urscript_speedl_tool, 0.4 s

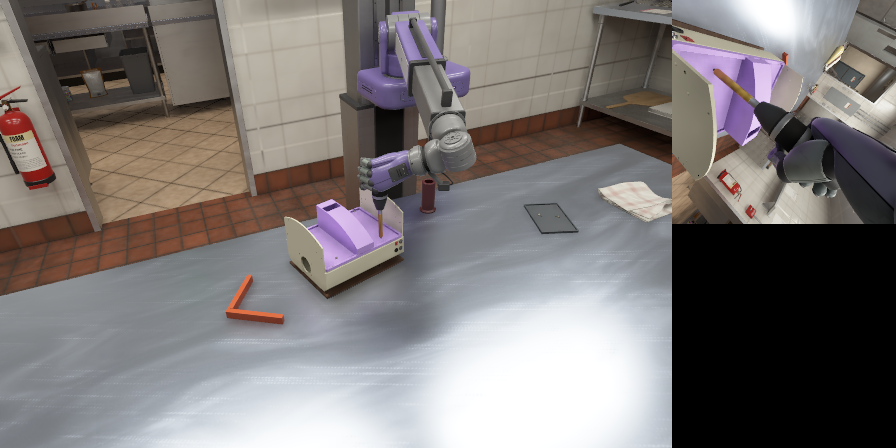R 29 483 972, -60 21 77, -74 24 -63, 0, tips 36 65 101, 19 31 75, 6 29 74, -8 26 68, -19 29 65. Base. Camera 711, -3 53 84, 100 6 0

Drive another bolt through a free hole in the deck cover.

speedl(in_tool([0.000, 0.000, 0.000, 0.00, 0.00, 0.00]), a=5)
rq_move(255)
set_thumb([0.000, 0.000, 0.000])
set_index([0.000, 0.000, 0.000])
set_middle([0.000, 0.000, 0.000])
set_ring([0.000, 0.000, 0.000])
set_little([0.000, 0.000, 0.000])
set_base([0.000, 0.000, 0.000])
